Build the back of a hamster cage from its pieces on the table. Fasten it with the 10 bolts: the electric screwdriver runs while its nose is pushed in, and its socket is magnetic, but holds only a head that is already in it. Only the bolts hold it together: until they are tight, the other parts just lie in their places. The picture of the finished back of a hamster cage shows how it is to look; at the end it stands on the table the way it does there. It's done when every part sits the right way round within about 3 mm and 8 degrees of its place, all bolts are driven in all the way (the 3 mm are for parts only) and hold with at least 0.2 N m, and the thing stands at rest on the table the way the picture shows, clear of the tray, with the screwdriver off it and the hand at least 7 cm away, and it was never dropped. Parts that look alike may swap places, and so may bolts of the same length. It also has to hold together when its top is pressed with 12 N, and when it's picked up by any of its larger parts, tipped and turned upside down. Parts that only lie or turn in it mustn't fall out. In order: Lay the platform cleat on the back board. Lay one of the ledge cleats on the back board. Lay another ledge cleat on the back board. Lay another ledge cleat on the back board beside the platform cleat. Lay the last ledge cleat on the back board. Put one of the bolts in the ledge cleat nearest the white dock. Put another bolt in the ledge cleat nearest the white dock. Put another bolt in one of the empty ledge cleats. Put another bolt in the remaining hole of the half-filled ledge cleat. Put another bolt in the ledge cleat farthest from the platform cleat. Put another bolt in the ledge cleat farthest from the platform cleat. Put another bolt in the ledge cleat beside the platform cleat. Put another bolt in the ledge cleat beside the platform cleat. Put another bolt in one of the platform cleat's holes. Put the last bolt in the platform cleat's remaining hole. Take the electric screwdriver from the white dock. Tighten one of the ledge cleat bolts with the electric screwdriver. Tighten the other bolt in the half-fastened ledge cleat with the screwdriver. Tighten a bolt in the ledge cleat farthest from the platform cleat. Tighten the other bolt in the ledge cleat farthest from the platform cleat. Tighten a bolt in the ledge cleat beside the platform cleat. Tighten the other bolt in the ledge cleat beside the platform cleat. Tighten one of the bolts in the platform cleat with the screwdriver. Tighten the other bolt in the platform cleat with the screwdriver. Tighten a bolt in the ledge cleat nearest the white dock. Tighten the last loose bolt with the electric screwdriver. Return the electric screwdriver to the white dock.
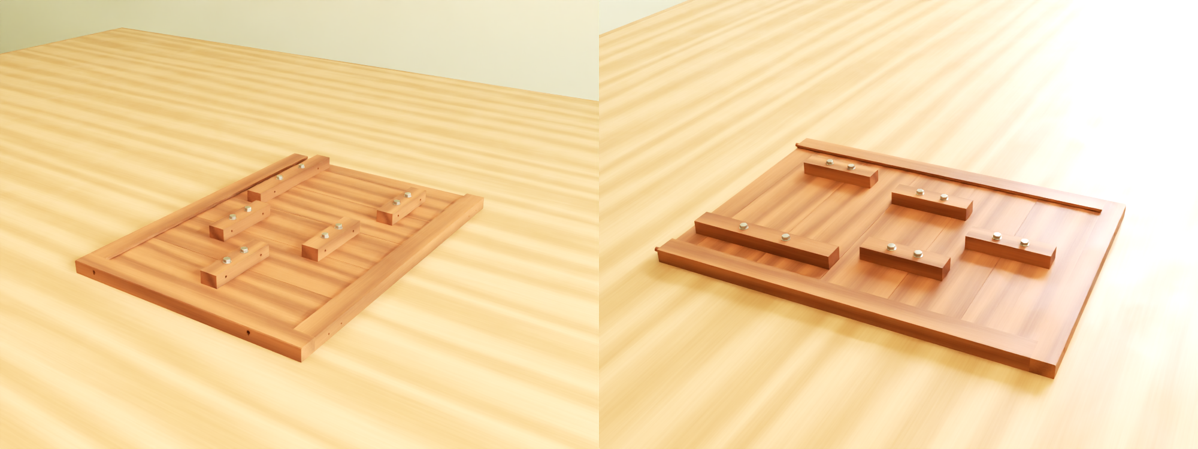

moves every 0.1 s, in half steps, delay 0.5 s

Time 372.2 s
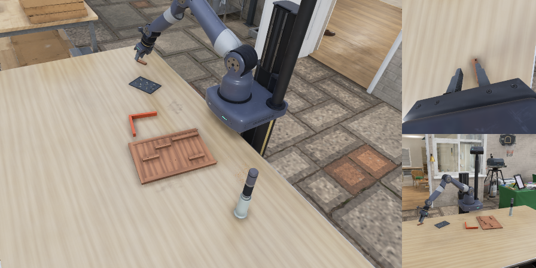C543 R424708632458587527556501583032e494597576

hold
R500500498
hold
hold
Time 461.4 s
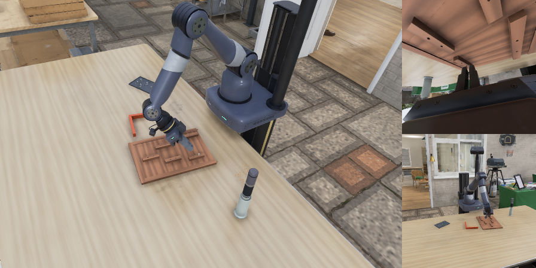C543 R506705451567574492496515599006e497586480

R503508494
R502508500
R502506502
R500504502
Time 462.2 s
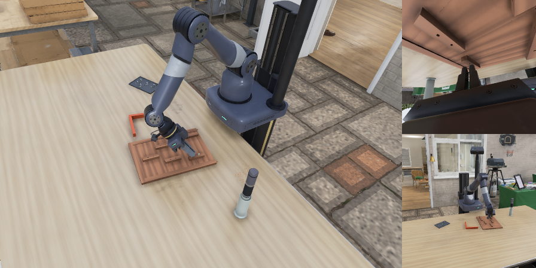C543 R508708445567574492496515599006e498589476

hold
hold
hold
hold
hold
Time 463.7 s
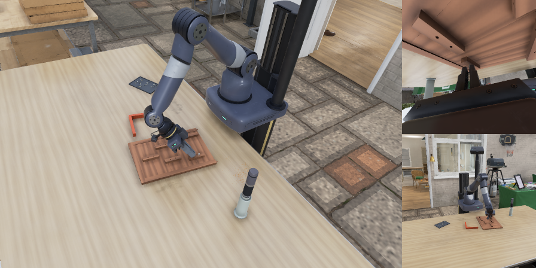C543 R508708445567574492496515599006e498590476

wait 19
R500500502
hold
R500498502
R502498502
R502500502
R500502502
R500502502
hold
hold
hold
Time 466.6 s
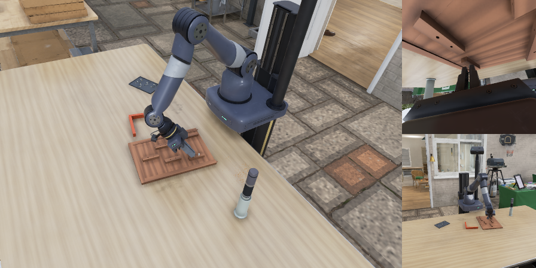C543 R508708445566574492496515599006e498589476

hold
hold
hold
hold
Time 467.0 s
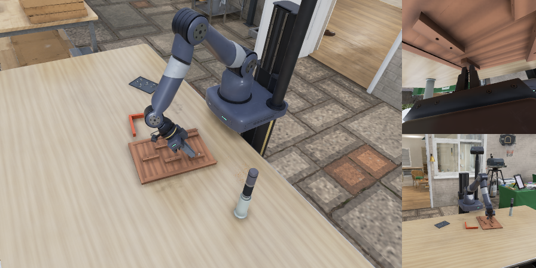C543 R508709445566574492496515599006e498590476

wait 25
R502500502500500500515
R502500502500500500507
hold
hold
R500498502
hold
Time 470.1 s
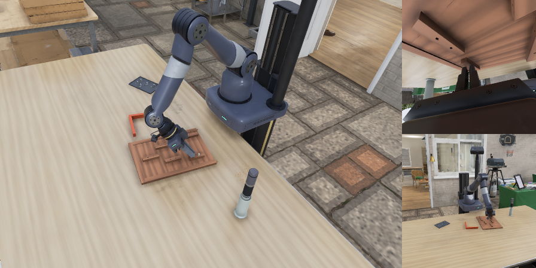C543 R508709445566574492496515599007e498590476

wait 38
R500494502
R499488504
R497480508502502500500
R491476519506510501500
R484474532512518504500
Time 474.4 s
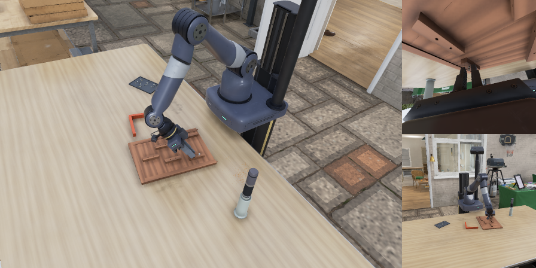C543 R508709445567574492496514599013e498590476

R474474547518528504500
R464478562524536505500
R455482577527544506500
R452486584529552508500
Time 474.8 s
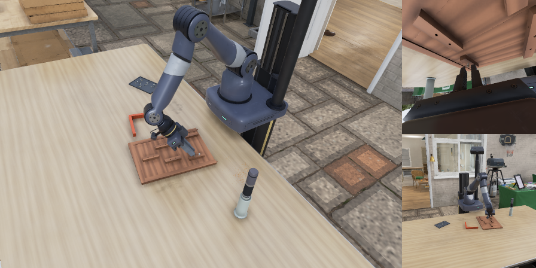C543 R508706446566574492498513599013e499588477

R450486588529556508500
R450488590529556508500
R447488592529558510500
R448488590527558510500
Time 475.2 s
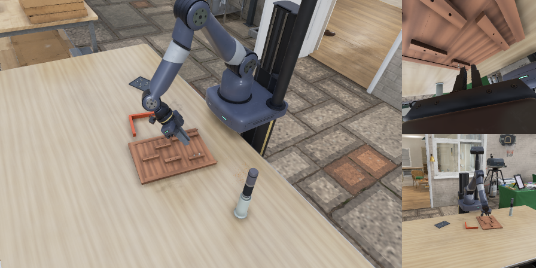C543 R501701457561578488520499598013e498581485

R448490590525558509500
R447492592525556509500
R449494592523556509500
R454496591523556509500
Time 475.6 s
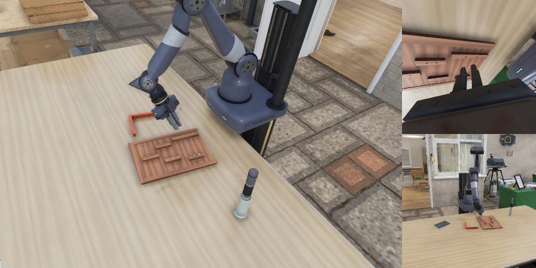C543 R490698477550584482559482579013e497575500

R460500589521556507500
R466506590521554507500
R470510591520552505500
R474514589518552502500
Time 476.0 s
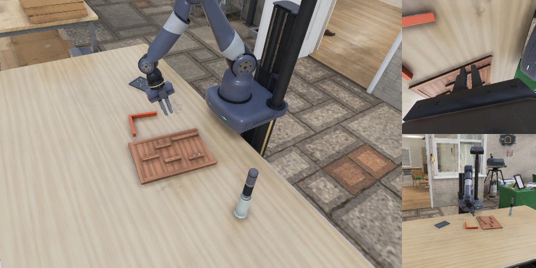C543 R478696496536591479587475542013e499570514

R476518590518552502500
R478520588518552502500
R480518588516550504500
R480518588516548504500
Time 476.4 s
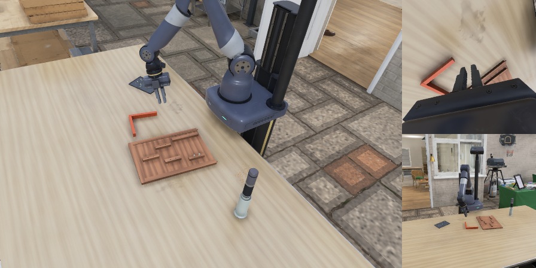C543 R469697518522596481597477494013e500569527

R478516590516548504500
R476516590515548506500
R476516588515546508500
R481514584513544508500
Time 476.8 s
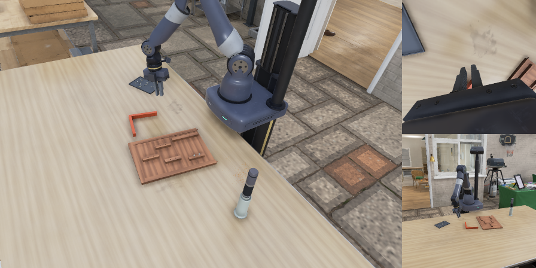C543 R465701535515598485589480459013e499570534

R484512575511538506500
R486510563509532505500
R488508547507524505500
R492506531505516505500
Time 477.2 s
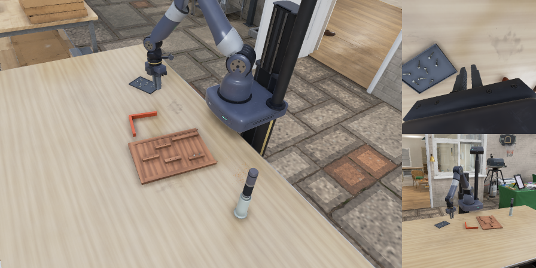C543 R460704554507599492569489428013e497573544

R496502516504508503500
R499500506
hold
hold
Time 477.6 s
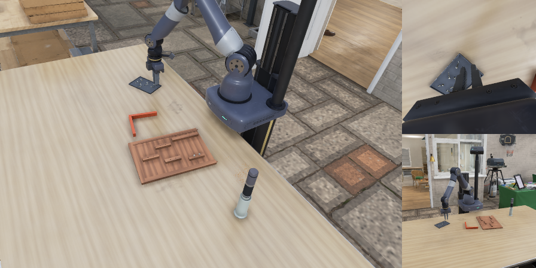C543 R456707571501600498546498411013e496577552

hold
hold
hold
hold
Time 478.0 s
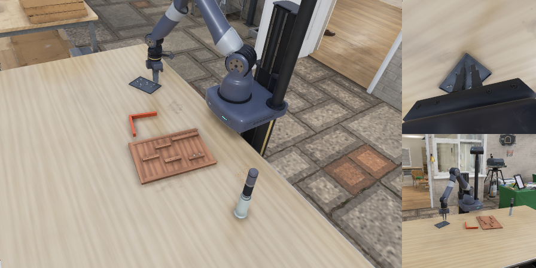C543 R456708573500600500542500409013e496577553

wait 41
R500500500501500496500
R498502498503498490500
R497506496504498482500
R495508493505498476500
R493506495508498471500
R493506495512498469500
R492506497514498470500
R492506497518498470500
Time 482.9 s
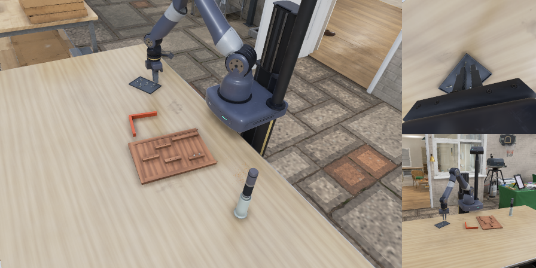C543 R455708573505600501543499410013e494579552

R492506497520498468500
R494506497522498469500
R496508499522500471500
R498508500520500472500
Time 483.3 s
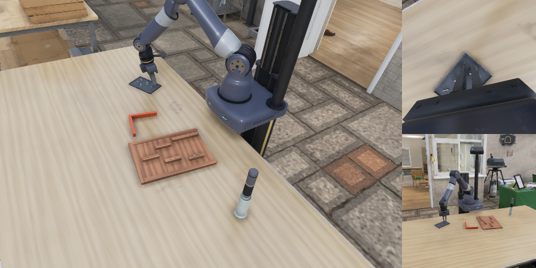C543 R454710572524597506544495410013e487585550

R500510498513500478500
R500510498508500483500
R500506500
R502504500
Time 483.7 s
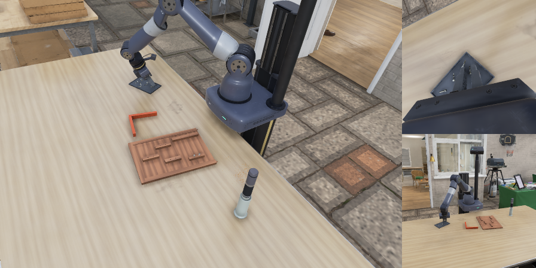C543 R452711571545587520544498410013e478595545

hold
R502500500500498500487
hold
R502500500500500500500
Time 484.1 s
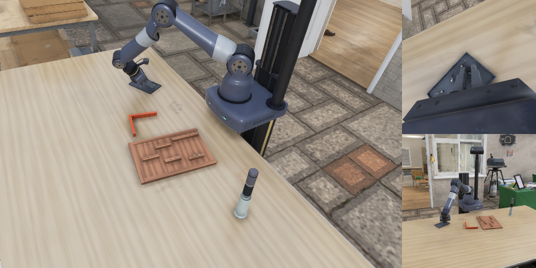C543 R451714571560574529544500410013e471607542

hold
hold
hold
hold
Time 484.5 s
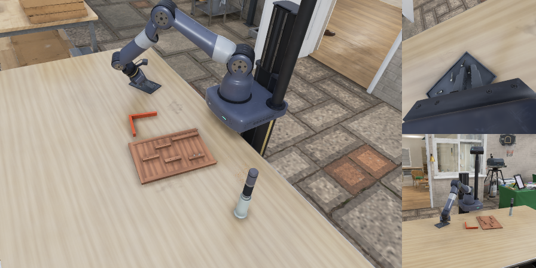C543 R451714571560574530544500410011e471607542

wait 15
R502498500
R502494500
R503486496498500500500
R504480486492498501500
R508474471482494502500
R512470453471490502500
R517470434461486505500
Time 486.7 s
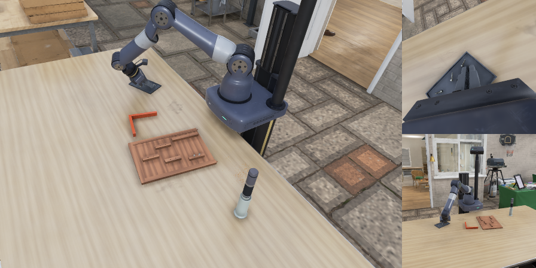C543 R452714571560574530544500410006e471607542

R522470414453482508500
R523470402446480511500
R524472398444478513500
R524472396446478515500
